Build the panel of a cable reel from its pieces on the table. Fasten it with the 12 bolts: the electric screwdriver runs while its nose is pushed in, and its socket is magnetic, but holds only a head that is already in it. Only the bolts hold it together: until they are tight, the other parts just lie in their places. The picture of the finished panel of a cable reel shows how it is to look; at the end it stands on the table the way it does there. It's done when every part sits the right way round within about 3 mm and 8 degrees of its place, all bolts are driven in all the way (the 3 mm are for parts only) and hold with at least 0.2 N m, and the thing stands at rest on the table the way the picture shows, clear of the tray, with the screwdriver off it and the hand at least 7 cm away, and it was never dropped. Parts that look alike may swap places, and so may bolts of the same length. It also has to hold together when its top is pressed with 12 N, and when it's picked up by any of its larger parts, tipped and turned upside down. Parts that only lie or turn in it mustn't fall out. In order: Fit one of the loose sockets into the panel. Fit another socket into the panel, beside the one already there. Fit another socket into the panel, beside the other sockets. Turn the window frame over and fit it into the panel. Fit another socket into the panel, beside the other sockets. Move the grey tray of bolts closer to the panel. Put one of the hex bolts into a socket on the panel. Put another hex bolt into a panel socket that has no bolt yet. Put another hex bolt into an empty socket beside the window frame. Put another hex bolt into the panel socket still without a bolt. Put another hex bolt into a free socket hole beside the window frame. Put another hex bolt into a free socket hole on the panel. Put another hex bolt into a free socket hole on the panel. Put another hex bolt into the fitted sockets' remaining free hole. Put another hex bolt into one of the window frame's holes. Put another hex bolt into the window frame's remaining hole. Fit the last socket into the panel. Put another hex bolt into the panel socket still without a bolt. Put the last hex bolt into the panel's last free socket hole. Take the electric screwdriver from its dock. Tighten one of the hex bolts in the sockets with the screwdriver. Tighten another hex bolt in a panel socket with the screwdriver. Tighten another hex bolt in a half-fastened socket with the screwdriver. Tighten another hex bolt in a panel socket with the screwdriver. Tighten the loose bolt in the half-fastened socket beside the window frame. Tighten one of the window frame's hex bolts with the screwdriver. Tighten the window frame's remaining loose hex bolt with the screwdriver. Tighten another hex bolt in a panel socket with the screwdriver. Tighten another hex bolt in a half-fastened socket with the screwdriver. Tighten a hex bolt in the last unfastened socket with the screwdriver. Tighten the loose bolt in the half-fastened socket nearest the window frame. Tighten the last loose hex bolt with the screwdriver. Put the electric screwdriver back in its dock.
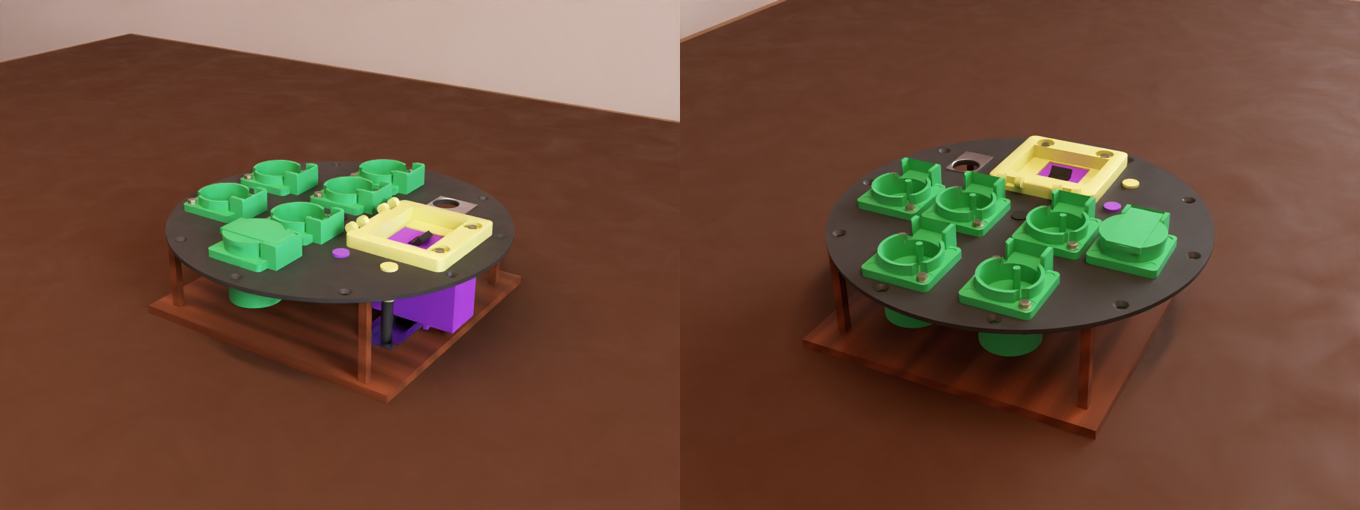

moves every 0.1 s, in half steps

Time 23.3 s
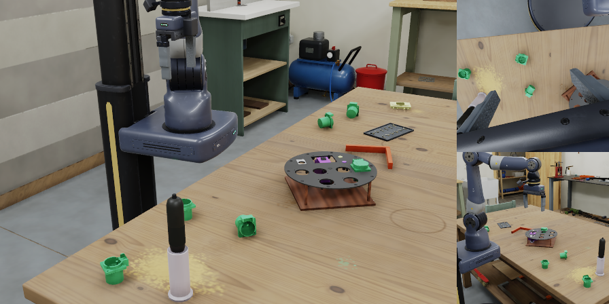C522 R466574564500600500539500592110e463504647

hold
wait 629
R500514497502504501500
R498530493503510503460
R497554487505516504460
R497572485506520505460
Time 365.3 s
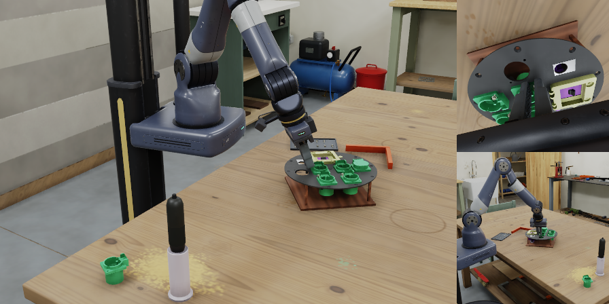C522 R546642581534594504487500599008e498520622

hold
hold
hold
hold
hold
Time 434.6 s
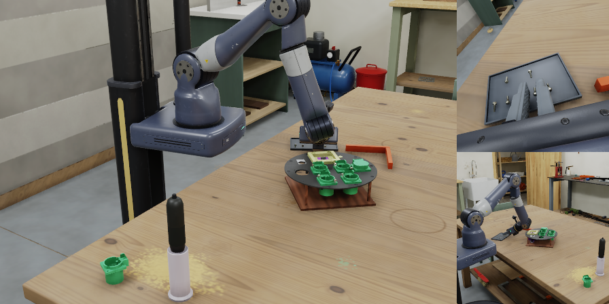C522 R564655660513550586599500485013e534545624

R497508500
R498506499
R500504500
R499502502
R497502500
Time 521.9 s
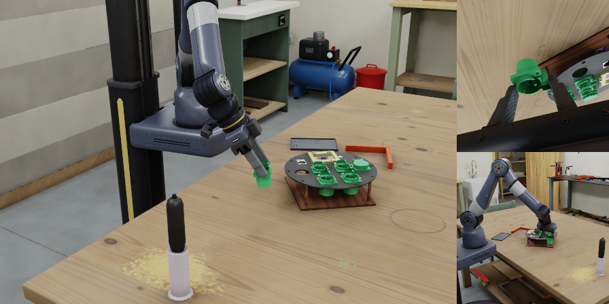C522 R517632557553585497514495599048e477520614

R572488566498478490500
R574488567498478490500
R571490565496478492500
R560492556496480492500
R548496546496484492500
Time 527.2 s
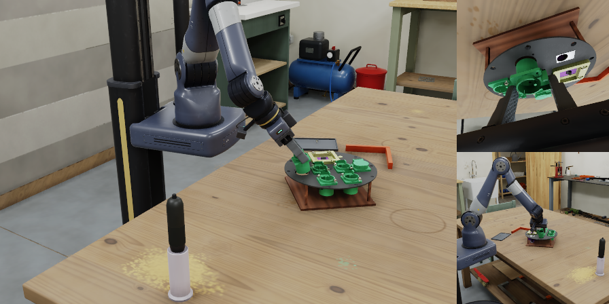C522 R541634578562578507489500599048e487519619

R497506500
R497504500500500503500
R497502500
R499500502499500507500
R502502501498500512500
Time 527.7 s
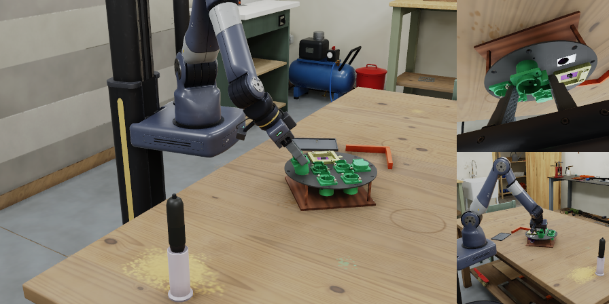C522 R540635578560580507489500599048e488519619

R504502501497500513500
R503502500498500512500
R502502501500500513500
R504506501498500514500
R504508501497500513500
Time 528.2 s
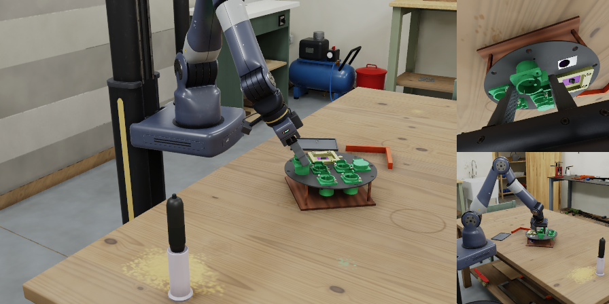C522 R542636578549587506489500599048e490518621

R502508501499500510500
R502508501499500507500
R502510501
R500510500
R499510502
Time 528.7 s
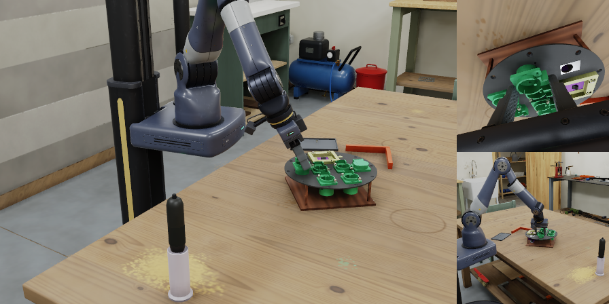C522 R542639578544590505489500599048e493519621

R499510502
R499510502
R500510500
R500508500
R500506500
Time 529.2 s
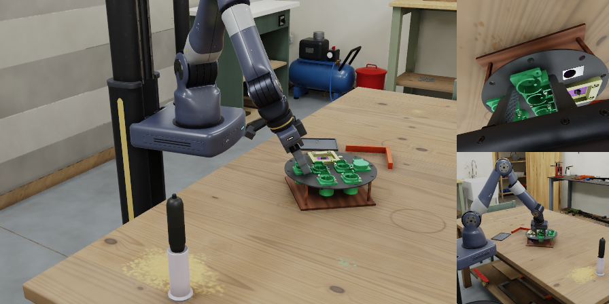C522 R542642578544590505489500599048e493520619

R499504502
R499504502
hold
hold
hold
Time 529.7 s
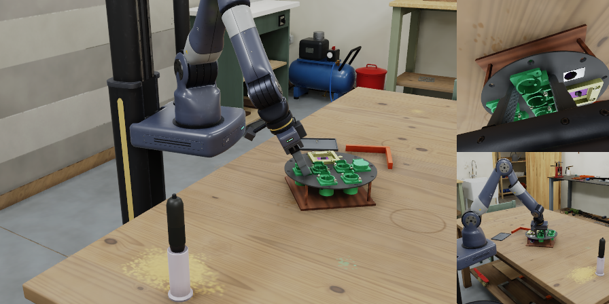C522 R542643578544590505489500599048e494521618

hold
hold
hold
hold
hold
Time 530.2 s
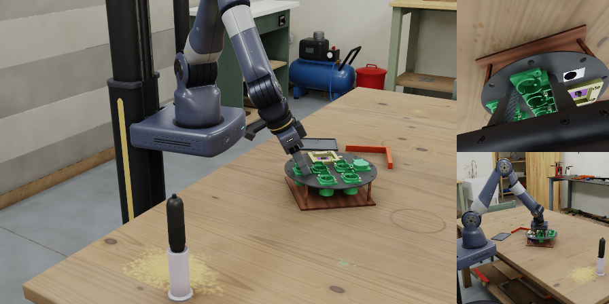C522 R542643578544590505489500599048e494521618

hold
hold
hold
hold
hold
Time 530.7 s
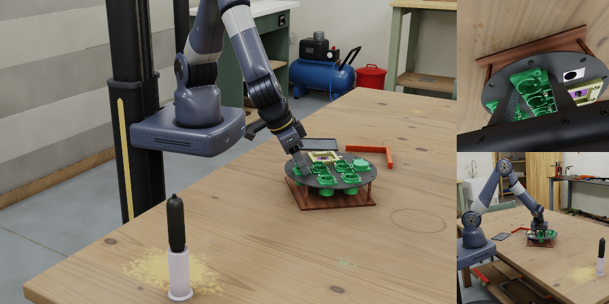C522 R542643578544590505489500599048e494521618

hold
hold
hold
hold
hold
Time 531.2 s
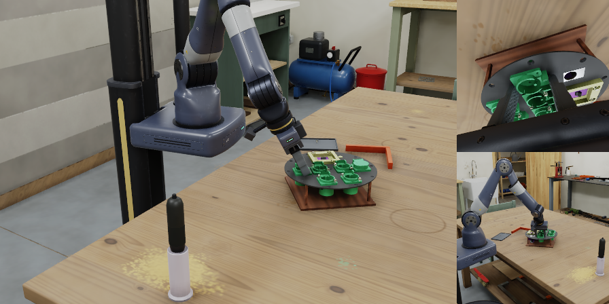C522 R542643578544590505489500599048e494521618

hold
hold
hold
hold
hold
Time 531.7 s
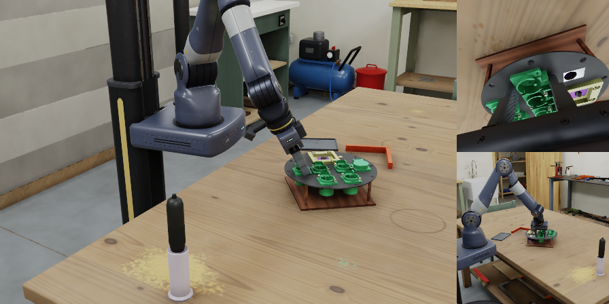C522 R542643578544590505489500599048e494521618

hold
hold
hold
hold
hold
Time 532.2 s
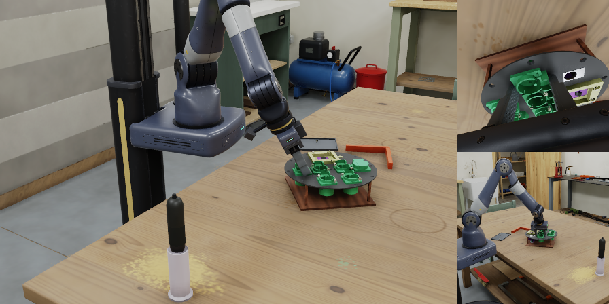C522 R542643578544590505489500599048e494521618

hold
hold
hold
hold
R500500500500500500515
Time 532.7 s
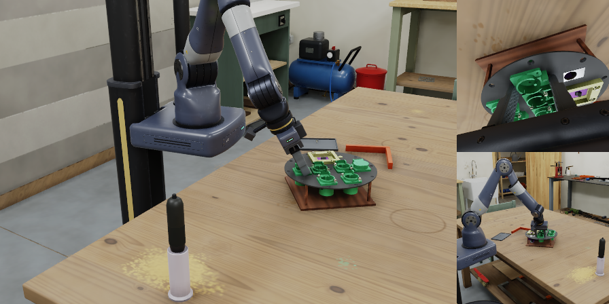C522 R542643578544590505489500599048e494521618

R500500500500500500507
hold
hold
hold
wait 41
R499484502
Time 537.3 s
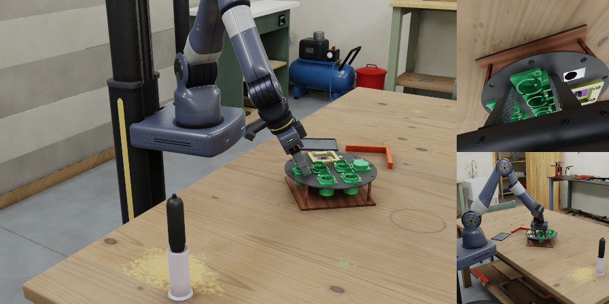C522 R542643578544590505489500599055e494521618

R499466504
R501460524486492507500
R502464554470480514460
R502480575460474519460
R501498582458472525462
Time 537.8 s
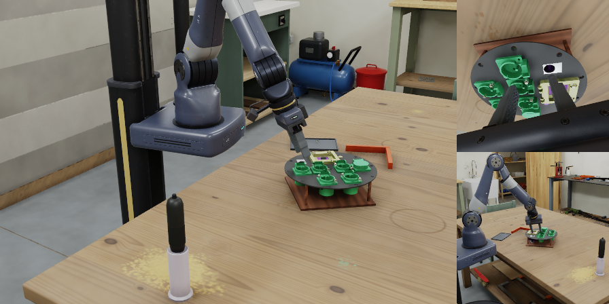C522 R542635588536593493477517596042e492512634

R502508572464474524500
R505510554473480516500
R504510542480484514500
R502508538484486513500
R500506534484488513500
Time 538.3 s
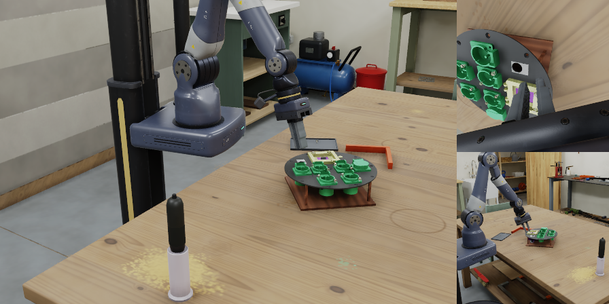C522 R543637603523594474455534583013e495510645

R500508534484488513500
R501510543483486517500
R500514552479482522500
R503516565471478528500
R502518578466472537500
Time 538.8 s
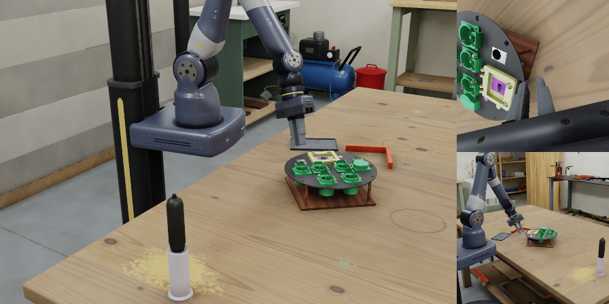C522 R543641616510590458436539566013e504511653

R503520586465470541500
R505520588467472543500
R503522589467474545500
R502522588470476548500
R502522585474478549500
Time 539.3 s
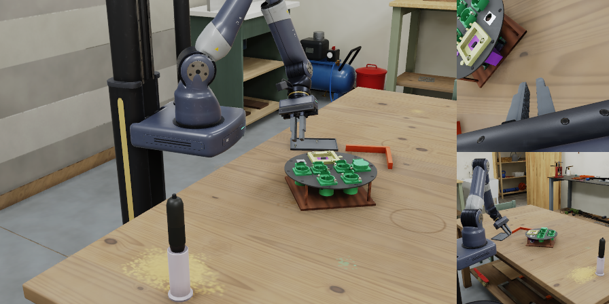C522 R545646640491572431409522535013e525523676

R502524585476480548500
R502524575478484544500
R499524560485488537500
R499522541490492528500
R499520526494496516500
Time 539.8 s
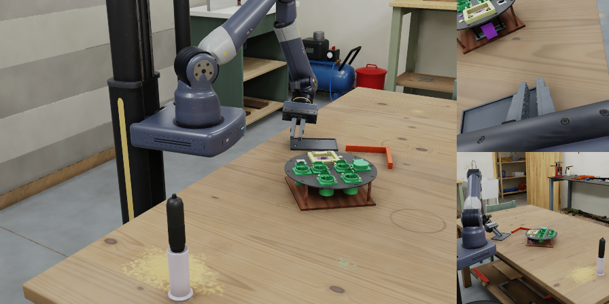C522 R546652659478552417403491520013e536541697

R499514510496498507500
hold
hold
hold
hold
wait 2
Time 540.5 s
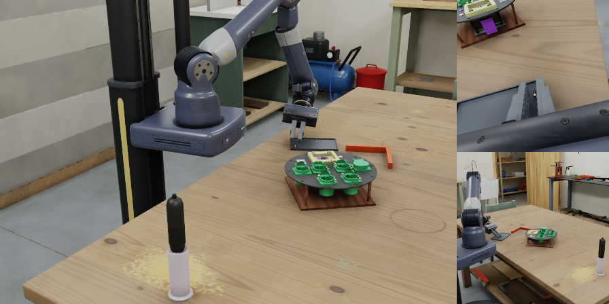C522 R546654660477550416403488520013e537544699

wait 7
R498500499
R500504500
R500506500
R500508500501498498500
R498508499
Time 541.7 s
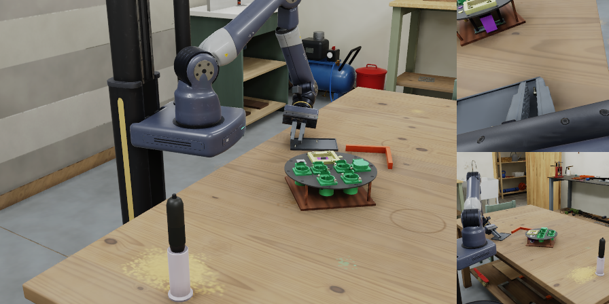C522 R546656660478550416402488519013e538545699

R498508499
R498506499
R498504499
R498502499
hold
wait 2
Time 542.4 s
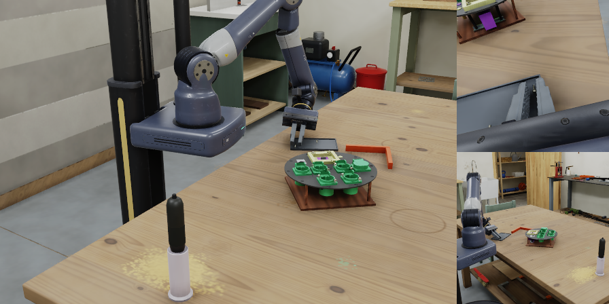C522 R546657660478550416402488519013e539546700

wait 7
R498500499500500500495
hold
R498500499500500500497
hold
R500500500500500500497
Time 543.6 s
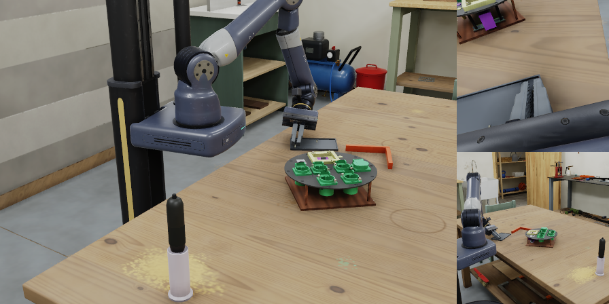C522 R546657660478550416402488519006e539546700

hold
hold
R498500499
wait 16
R498498499
R496486492504502495500
R495472481506504490500
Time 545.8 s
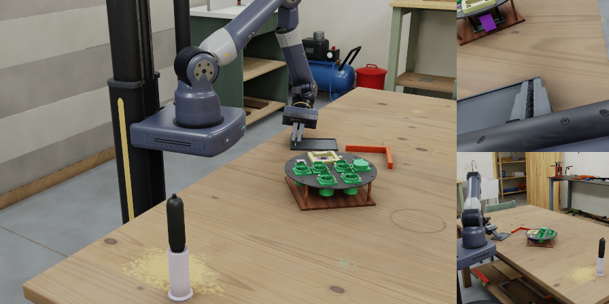C522 R546655659478552417402490520006e538545699

R492466457512510476500
R489466436518514463500
R487468419525518455500
R486472415527522452500
R485474412529526454500
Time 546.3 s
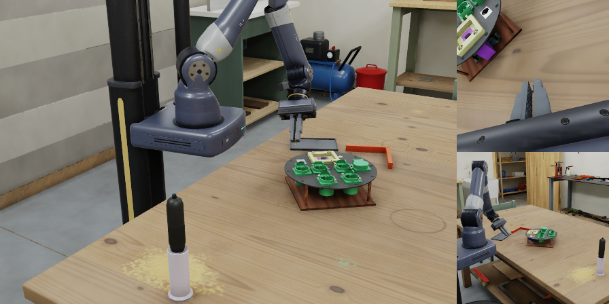C522 R543647640489573433409520537006e527525678

R487474413529526456500
R487476413530528458500
R486476415529530459500
R484476416531530463500
R487476416534530466500
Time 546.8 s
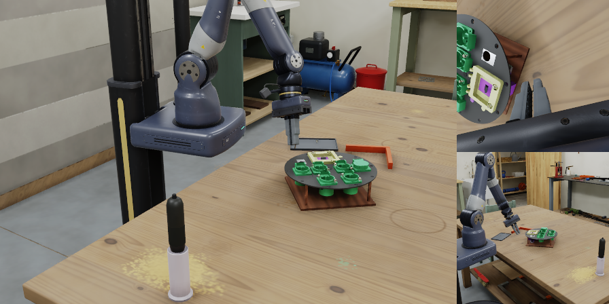C522 R539641617505591459435534568006e505511655

R490480428529526472500
R492482438522522477500
R493486450520518483500
R492488457517518486500
R493488452520520486500
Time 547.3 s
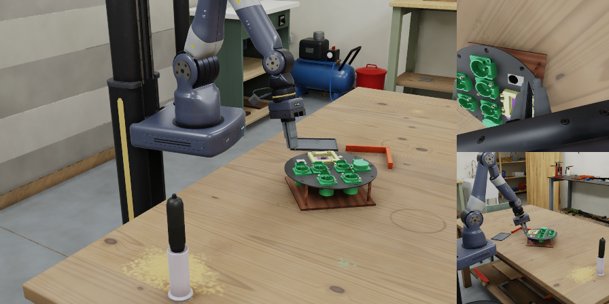C522 R537637602517596477457528586006e494509646

R493488447524520484500
R490488437531524482500
R490488431535528480500
R490494431534528481500
R492504444527522486500
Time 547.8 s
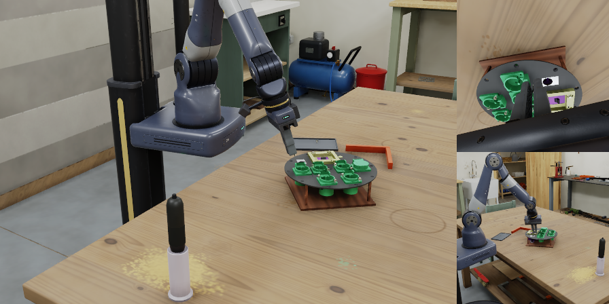C522 R535635584530595500482506598006e490512632

R494512464521516491500
R495518481511508496500
R496514492504504498500
hold
hold
hold
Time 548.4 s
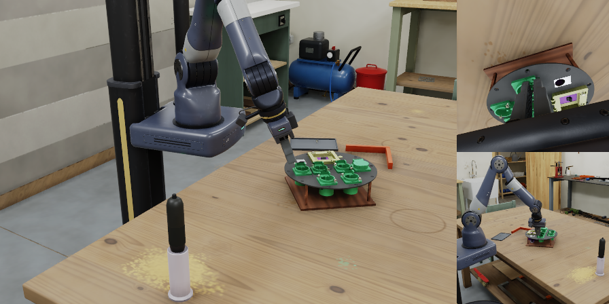C522 R534638580534594505488499599006e490516624

hold
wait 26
R500500500
R500504500500504500500
R500508500500506500500
R500510500
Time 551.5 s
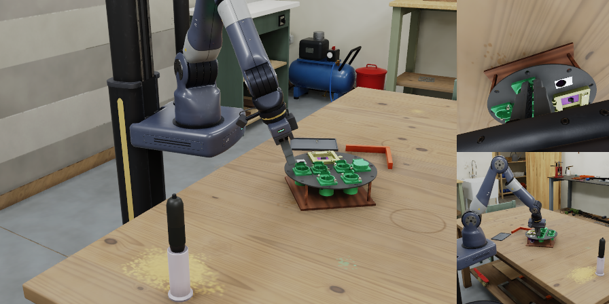C522 R534639580534594504491499600006e491517624

R500510500
R499508502
R499506502
hold
R500502500
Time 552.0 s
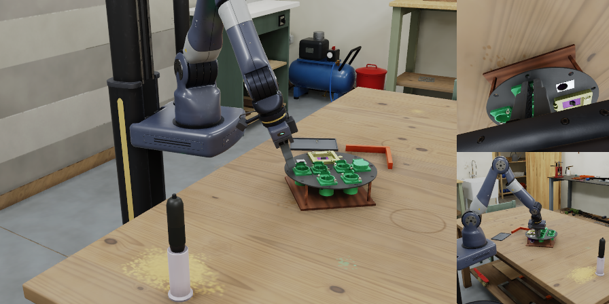C522 R534641580534594504491499600006e491518622

R500502500
hold
hold
R499500502
hold
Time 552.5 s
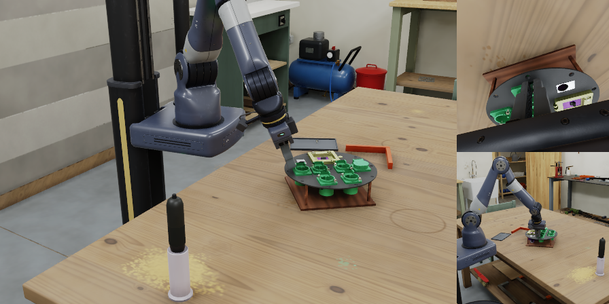C522 R534641580534594504491499600006e491518622

R500500500
R500500500
hold
hold
hold
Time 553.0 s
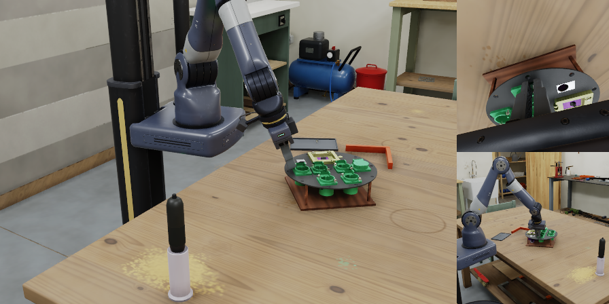C522 R534641580534594504491499600006e491518622

hold
hold
R500498500500500500503
hold
hold
hold
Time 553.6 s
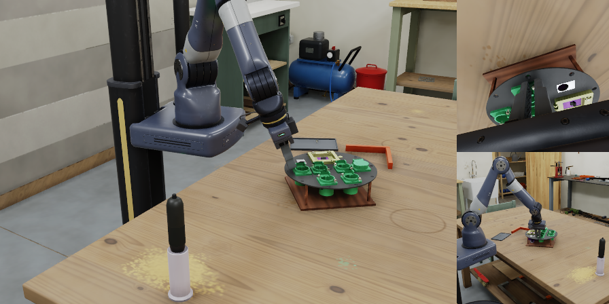C522 R534641580534594504491499600008e491518622

R499500502
hold
hold
hold
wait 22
R502486504497498500500
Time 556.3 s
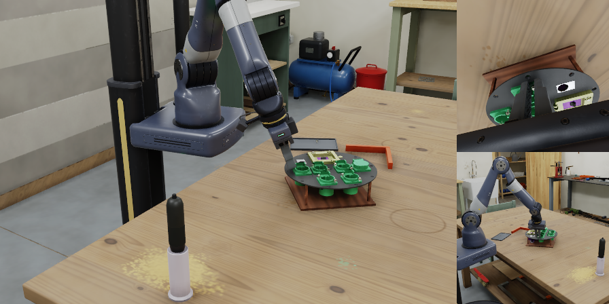C522 R534641580534594504491499600008e491518622

R502466510496496502505
R510462532486490504500
R518474557474480509500
R525488576464472514500
R524502580463472516500
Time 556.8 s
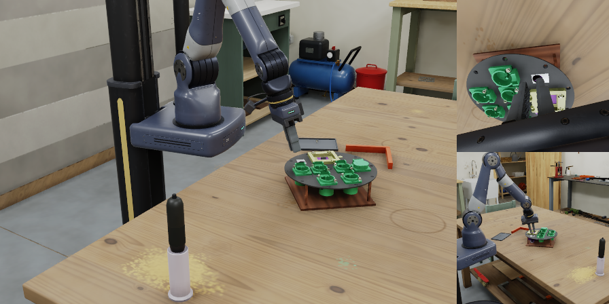C522 R538635594526596488473519595013e491511637

R525508576466474516500
R521508559474478512500
R516508550480482512500
R514508546481484513500
R515510547481484513500
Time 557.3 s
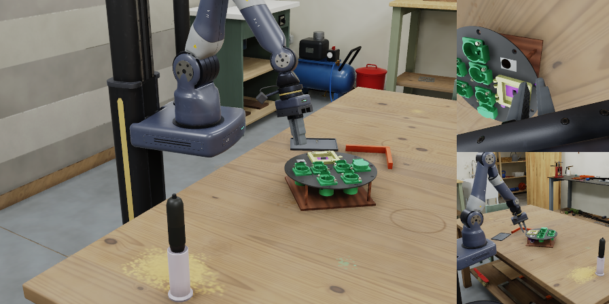C522 R544637609518594470453535581013e496509648

R518512550480482514500
R521516562475480521500
R525518576468474525500
R527518583467472527500
R528520584467472530500
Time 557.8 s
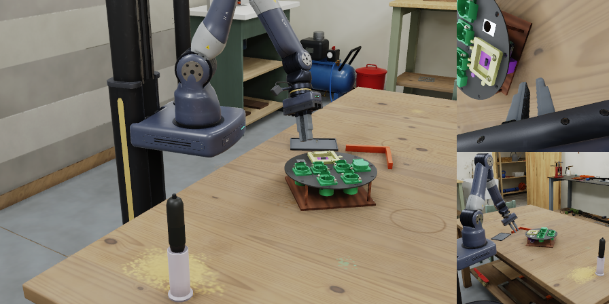C522 R550642628507585448428541557013e510513660

R528520584470474532500
R530520585470476535500
R529518587471476538500
R526518587472476536500
R524518583473480538500
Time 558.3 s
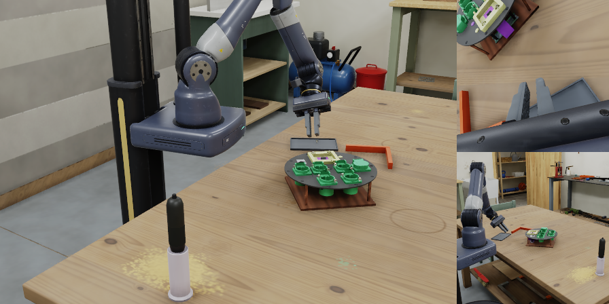C522 R558647652495567426407524527013e529528683

R524520580475482539500
R523522569479484534500
R518522557481488529500
R512522539489492519500
R506520524494496513500
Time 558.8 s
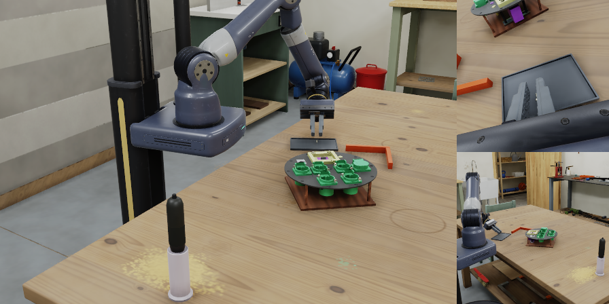C522 R564653668488551415401501514013e538546701

R502514510498498506500
hold
R498500499500500500500
hold
hold
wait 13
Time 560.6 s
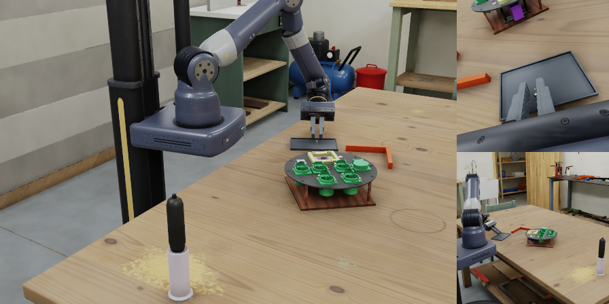C522 R564654669488550414401499514013e539548702

R500502500
R500504500
R500506500
R498508499
R498508499
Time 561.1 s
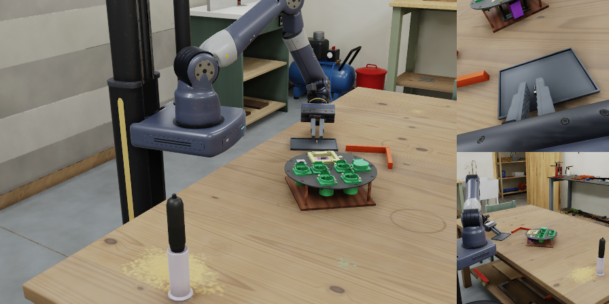C522 R564656669488550414401499514013e539550703

R498506499
R498504499
R498504499
hold
hold
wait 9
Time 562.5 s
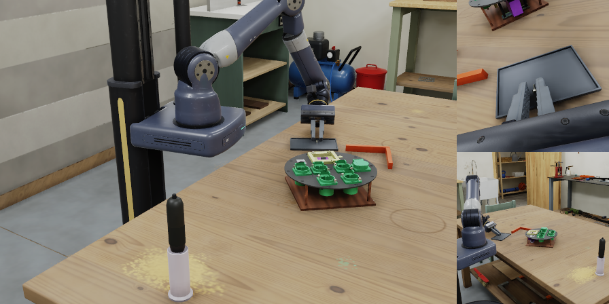C522 R564657669488550414401499514013e540551703

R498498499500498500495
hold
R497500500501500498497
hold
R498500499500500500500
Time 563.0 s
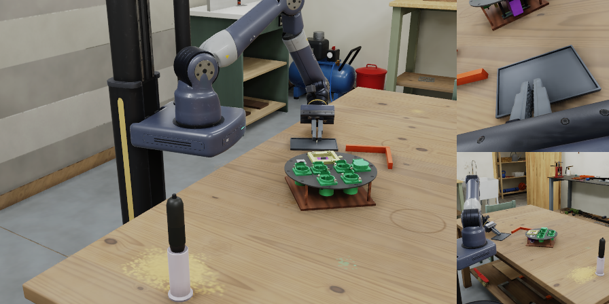C522 R564657669488550414401500513006e540550703

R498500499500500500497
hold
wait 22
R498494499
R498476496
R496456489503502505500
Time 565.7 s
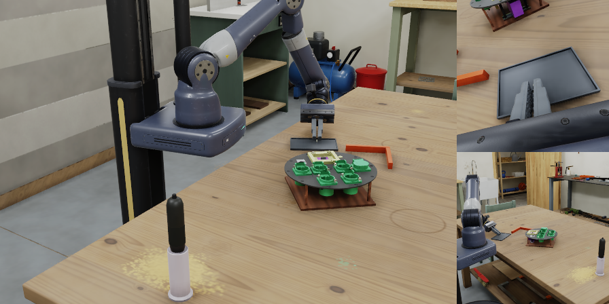C522 R564655669488550414401500513006e539549703

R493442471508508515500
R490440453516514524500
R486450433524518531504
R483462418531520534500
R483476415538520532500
